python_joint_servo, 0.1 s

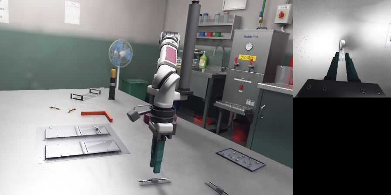R joints -51 63 55 -21 74 -131, 342 418 53, 0 -2 -100, -30 -95 2, 20. Camera 711 862 376, -57 -79 -22, -82 56 10
arm.servo_j([-0.893, 1.098, 0.958, -0.373, 1.284, -2.294])
arm.gripper.move(0.020)

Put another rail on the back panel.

arm.servo_j([-0.891, 1.112, 0.945, -0.357, 1.271, -2.307])
